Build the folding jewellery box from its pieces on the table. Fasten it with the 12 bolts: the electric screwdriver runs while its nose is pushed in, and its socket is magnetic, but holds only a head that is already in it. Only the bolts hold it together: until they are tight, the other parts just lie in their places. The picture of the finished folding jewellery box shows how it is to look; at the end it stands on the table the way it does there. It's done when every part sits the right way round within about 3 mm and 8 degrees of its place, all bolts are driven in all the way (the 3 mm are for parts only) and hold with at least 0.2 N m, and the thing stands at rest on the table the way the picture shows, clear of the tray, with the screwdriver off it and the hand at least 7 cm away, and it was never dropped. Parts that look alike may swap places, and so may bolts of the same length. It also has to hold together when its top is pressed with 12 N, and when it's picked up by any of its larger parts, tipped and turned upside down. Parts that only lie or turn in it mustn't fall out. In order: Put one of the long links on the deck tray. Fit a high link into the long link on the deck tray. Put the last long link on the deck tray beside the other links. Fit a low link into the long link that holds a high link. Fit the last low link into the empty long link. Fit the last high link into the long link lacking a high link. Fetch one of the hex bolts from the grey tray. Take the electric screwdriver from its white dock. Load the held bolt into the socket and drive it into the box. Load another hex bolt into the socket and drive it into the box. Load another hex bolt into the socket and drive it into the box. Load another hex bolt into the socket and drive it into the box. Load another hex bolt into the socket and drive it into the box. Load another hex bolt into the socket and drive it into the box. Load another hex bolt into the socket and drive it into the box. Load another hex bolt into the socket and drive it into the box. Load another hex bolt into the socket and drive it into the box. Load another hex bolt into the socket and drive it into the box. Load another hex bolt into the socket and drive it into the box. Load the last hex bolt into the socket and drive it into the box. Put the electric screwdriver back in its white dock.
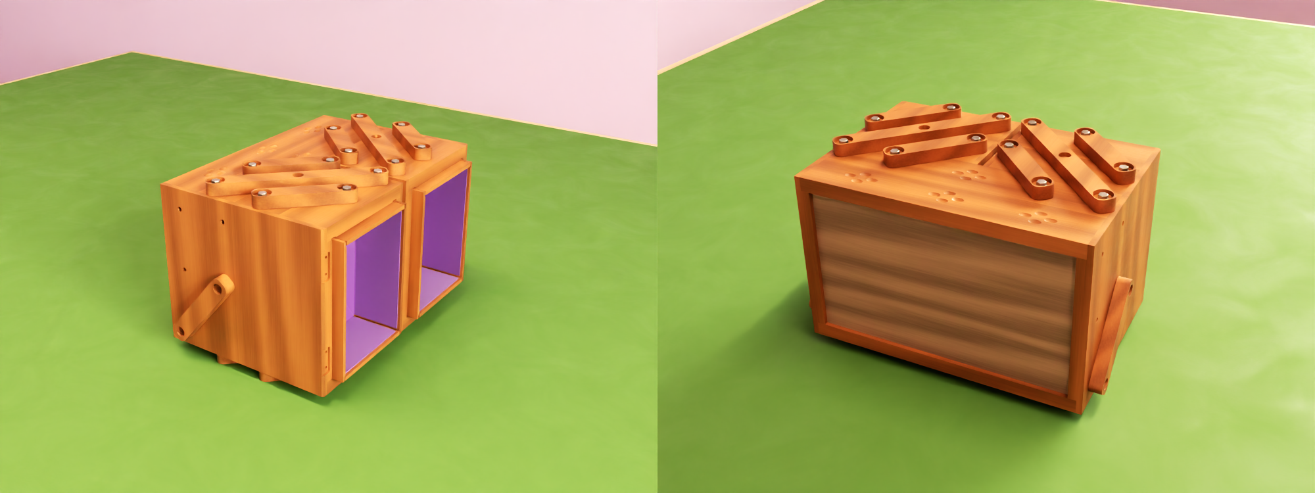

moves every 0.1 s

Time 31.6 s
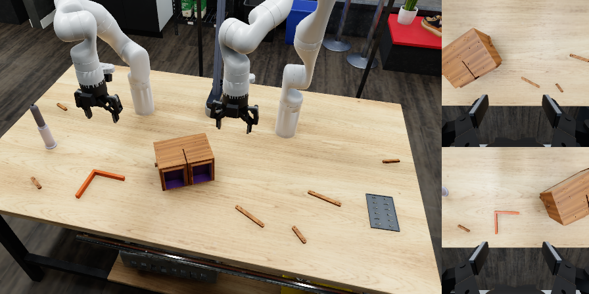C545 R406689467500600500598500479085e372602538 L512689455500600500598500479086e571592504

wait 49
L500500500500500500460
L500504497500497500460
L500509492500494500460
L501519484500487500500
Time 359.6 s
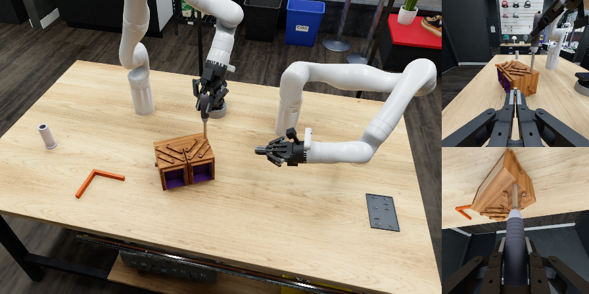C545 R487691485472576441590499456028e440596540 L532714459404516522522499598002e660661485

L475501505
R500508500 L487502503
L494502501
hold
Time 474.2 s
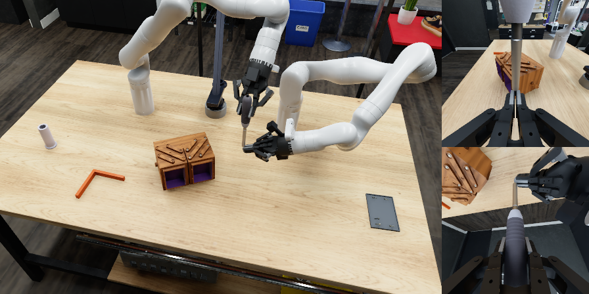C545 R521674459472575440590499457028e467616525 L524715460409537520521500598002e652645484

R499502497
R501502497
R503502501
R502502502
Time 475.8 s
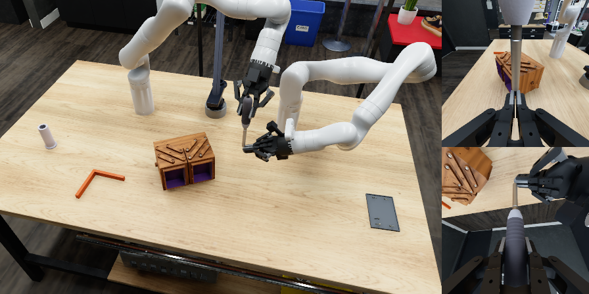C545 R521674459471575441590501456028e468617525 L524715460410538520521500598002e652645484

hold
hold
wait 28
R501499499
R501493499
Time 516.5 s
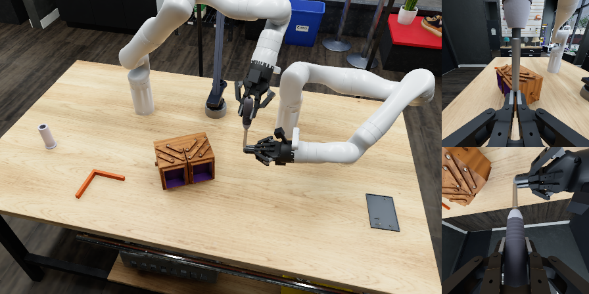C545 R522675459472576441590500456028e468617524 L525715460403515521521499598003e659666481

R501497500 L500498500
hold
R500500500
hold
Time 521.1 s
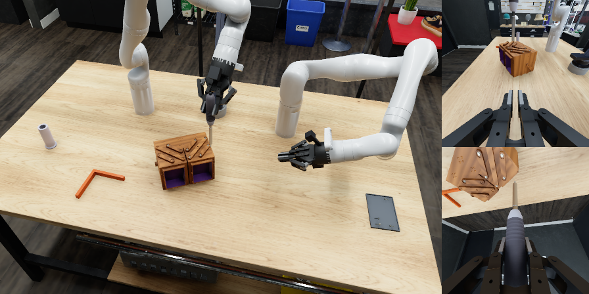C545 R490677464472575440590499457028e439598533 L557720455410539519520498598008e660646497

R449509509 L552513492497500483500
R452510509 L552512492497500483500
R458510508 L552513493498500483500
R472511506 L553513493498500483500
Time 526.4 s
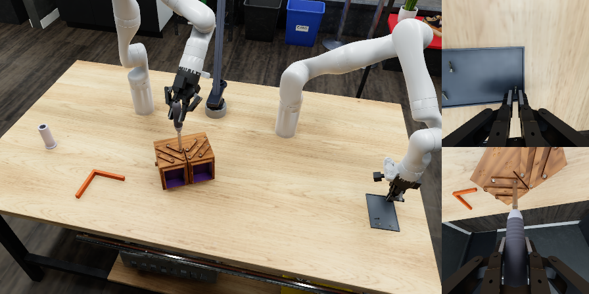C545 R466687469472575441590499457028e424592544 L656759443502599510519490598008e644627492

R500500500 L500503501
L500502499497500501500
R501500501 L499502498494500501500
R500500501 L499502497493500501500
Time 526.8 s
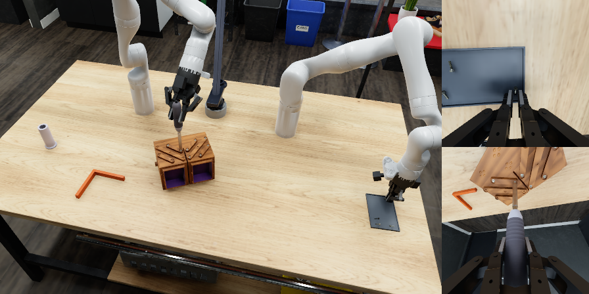C545 R466688469472575441590499456028e424592544 L656759443501600505519495598009e645627495

R499500502 L499502496494500501500
R499500500 L498502496496500501500
R500500499 L499500497
hold
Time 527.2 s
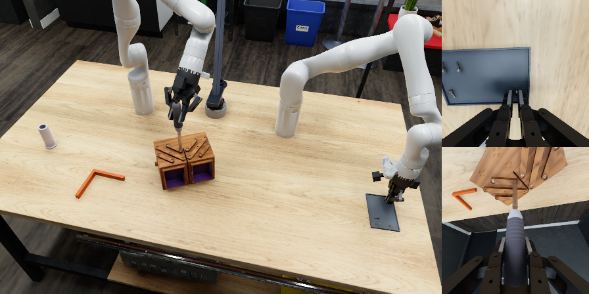C545 R466688469472576441590499457028e424592544 L656760441500600500519500598008e646626497

R501501500 L501501502
R501501501 L501501503
R500501501 L501502503
hold
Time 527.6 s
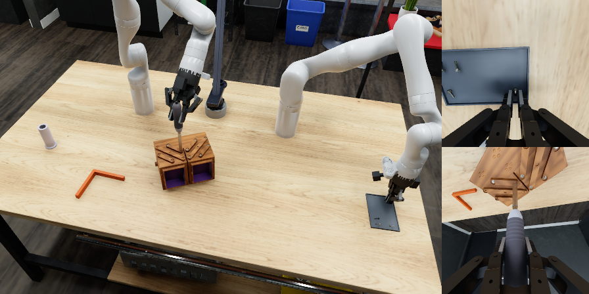C545 R466689469472575440590499457028e425592543 L656760441500600500519500598008e646626498

R500500500
L500503501
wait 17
L500503501500500500497
hold
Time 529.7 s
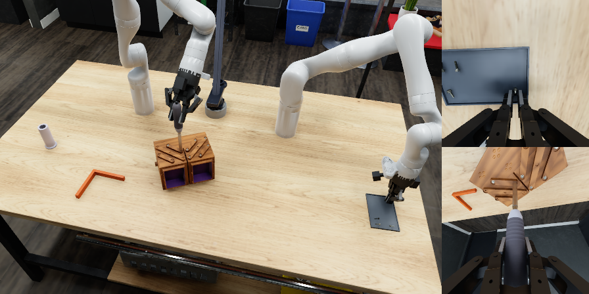C545 R466689469472575441590499457028e425592543 L656760441500600500519500598008e646626498

L500503501500500500497
hold
hold
hold
R500500500
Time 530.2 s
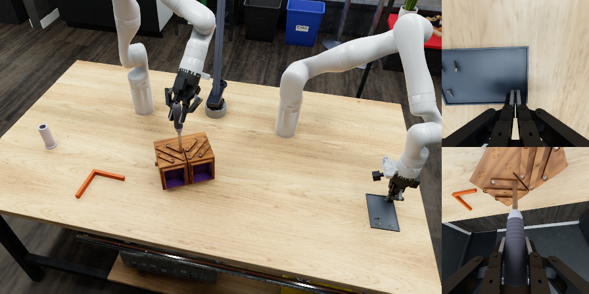C545 R466689469472575441590499457028e425592543 L656760442500600500519500598002e646626498

R500503500
R500506501
R500506502
R500507502
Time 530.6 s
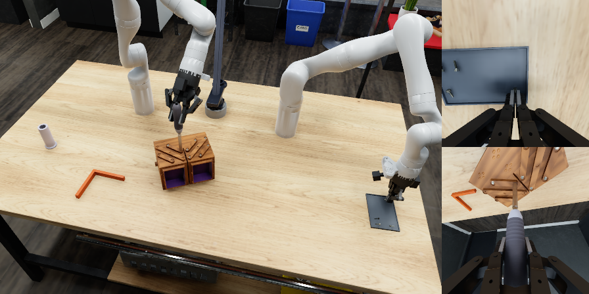C545 R466690469472575440590499457028e425592543 L656760442500600500519500598001e646626498

R500507501
R500507500 L499500500
R500507500 L499494500
R501507500 L495486500500500502500
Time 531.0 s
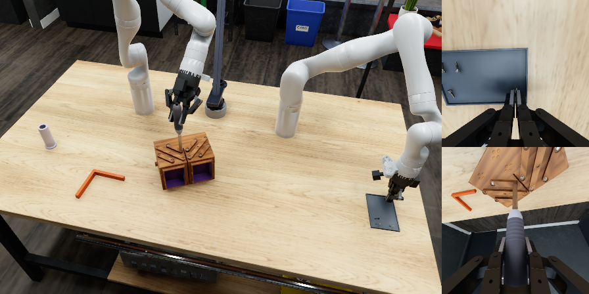C545 R466690469472575440590499456028e425592543 L655759442500600500519500598002e646626498

Re500502493 L483477501501500506500
L468475503503500510500
R500507501 L456478504504501514500
L450482507504500517500
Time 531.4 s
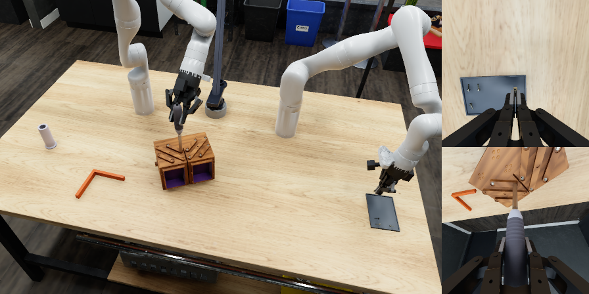C545 R466690469471575440590499457028e425592541 L641748443484599504520500598002e645623502

R500507500 L449485508504500518500
L449486509504501518500
R500507500 L449486509504501518500
L447485508504500518500
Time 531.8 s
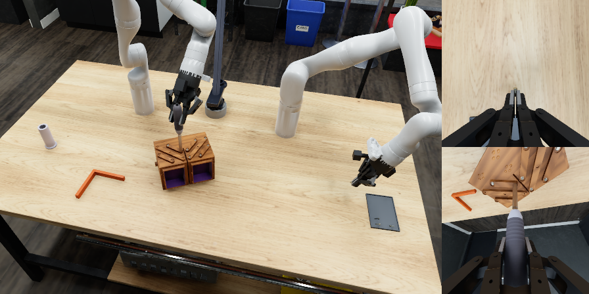C545 R466691469471575440590500456028e425592541 L618742446459591509521500598002e648624505

R500508501 L447484507505500518500
L448483507505500519500
L447483508504500519500
L448484509504500518500
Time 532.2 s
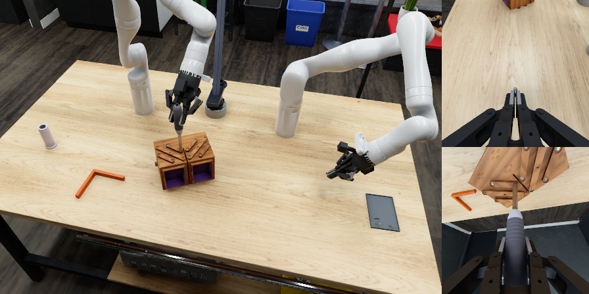C545 R466691469472575440590499456028e425592541 L596734450437577514521500598002e651629504

R500508500 L448484508504500518500
L448484508504500518500
R500508500 L448484507504500518500
L448484507504500518500
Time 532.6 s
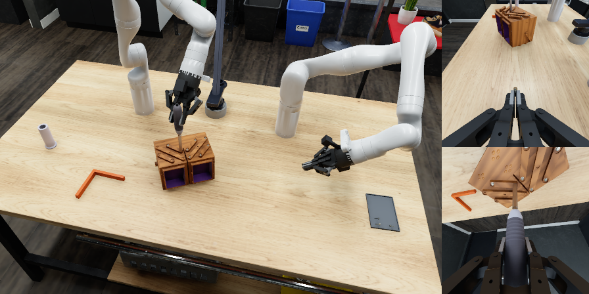C545 R466691469472575440590499456028e425592541 L573727452420557518521499598002e656636501

R500508500 L449483507504500518500
L449482508504500518500
R500508501 L449482508504500518500
L449482509504500518500
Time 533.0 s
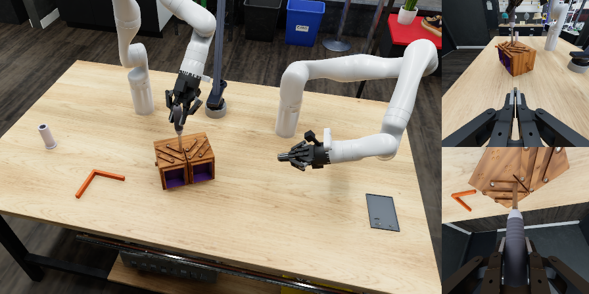C545 R466691469472575440590499456028e425593541 L551719456408534521522499598002e660648496

R500508501 L449484508504500517500
L449488508503499515500
L452494508502499510500
L459498508502499506500
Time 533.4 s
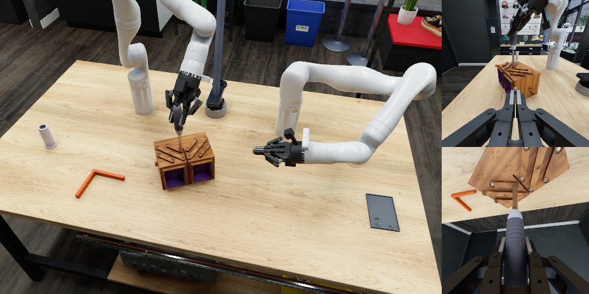C545 R466691469472575440590499456028e425593541 L530714459404516522522499598002e661663486

L472501507
L484502504
L493501501
hold
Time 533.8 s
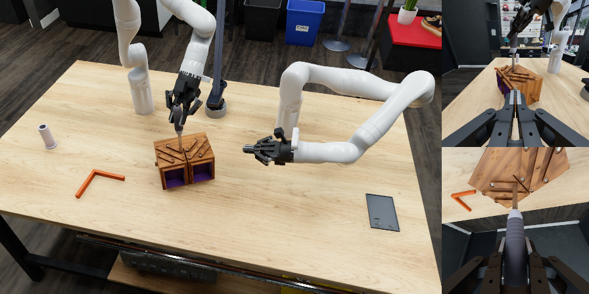C545 R466691469472575440590499456028e425593541 L524715460403514521521499598002e660667481

hold
hold
L500501500
hold
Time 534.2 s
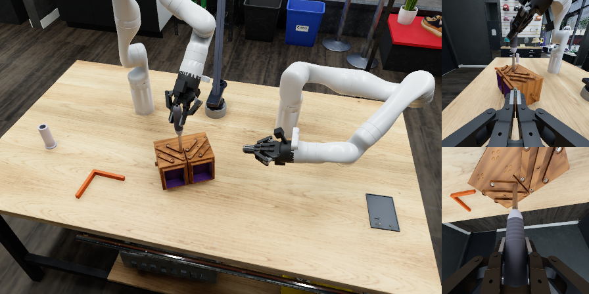C545 R466691469472575440590499457028e425592541 L524715460403514521521499598002e660668481

hold
hold
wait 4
R500504500
R500498500
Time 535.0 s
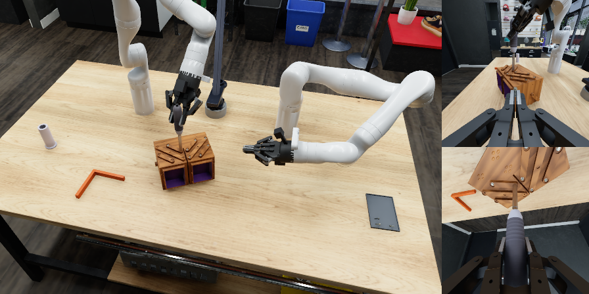C545 R466691469472575440590500456028e425593541 L524715460403514521521499598002e660668481

R501489500
R504475500
R514463498
R531470495
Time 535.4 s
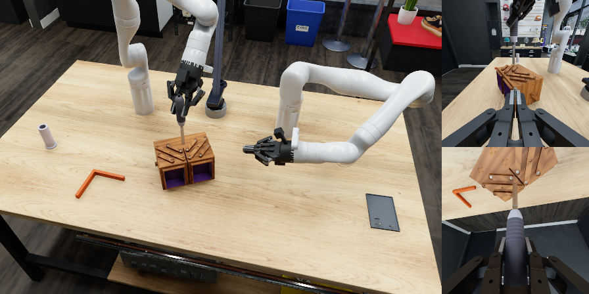C545 R470680468472576441590499457028e423591544 L524715460403514521521499598002e660668481

R544482492
R549486491
R549487491
R549488490
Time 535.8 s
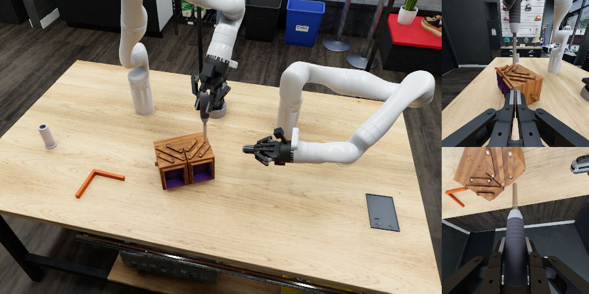C545 R491674465472576441590500456028e437598533 L524715460403514521521499598002e660668481

R548488490
R547488490
R547489491
R545491492
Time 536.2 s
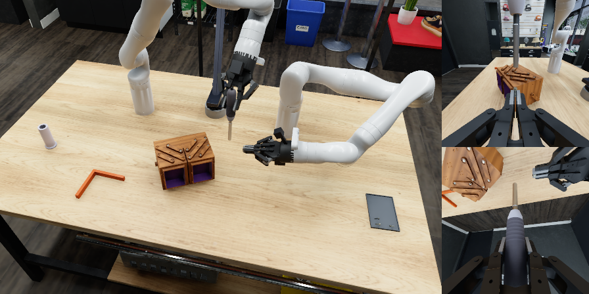C545 R512669461472576442590500456028e455607527 L524715460403514521521499598002e660668481

R538495493
R527498495
R516501496
hold
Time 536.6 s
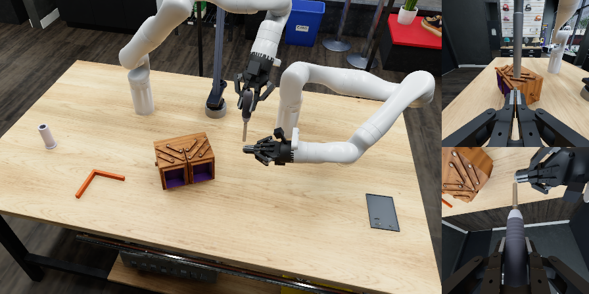C545 R522669459471576441590500456028e468616526 L524715460403514521521499598002e660668481

hold
hold
hold
hold
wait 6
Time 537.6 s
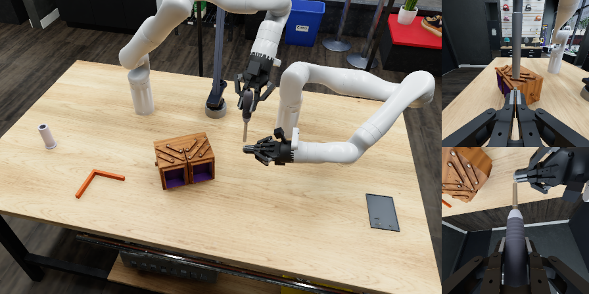C545 R522669459472576441590499456028e468616526 L524715460403514521521499598002e660668481

hold
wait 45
L500500500500500501500
L500500500500500503500
L500500499501500506500
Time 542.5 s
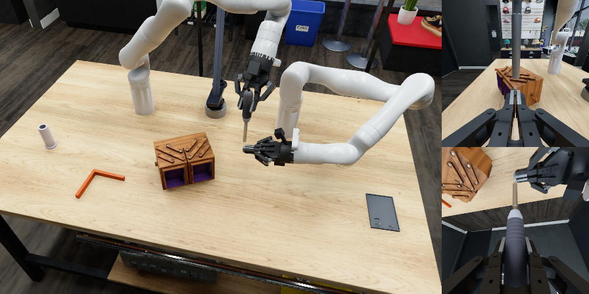C545 R522669459472576441590499457028e468616526 L524715460403511521521500598002e661670481

L499500499502500510500
L499501500503500511500
L499501500502500508500
L500500500501500505500
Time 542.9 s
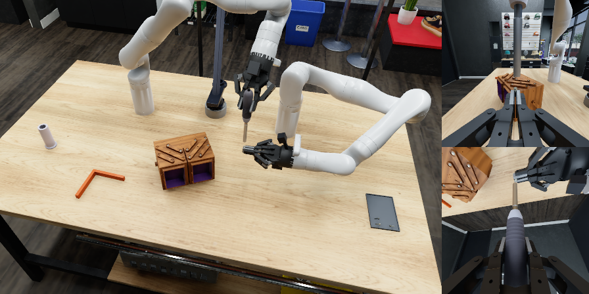C545 R522668459472576441590499457028e468616526 L524715460402498521521499598002e663684481

hold
L500500500
hold
hold
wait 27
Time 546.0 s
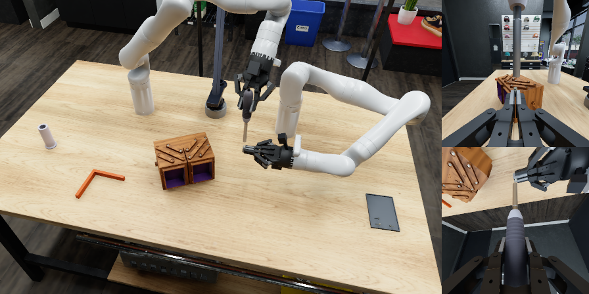C545 R522669459472576441590499456028e468616526 L524715460402497521521499598002e663686481

R500503500
R500506499
R500507498
R500506499
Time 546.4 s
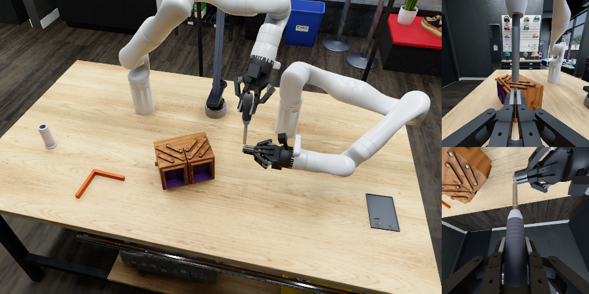C545 R522671459472575441590499456028e468616525 L524715460402497521521499598002e663686481

R501506500
R501504500
R500503500
R499502500
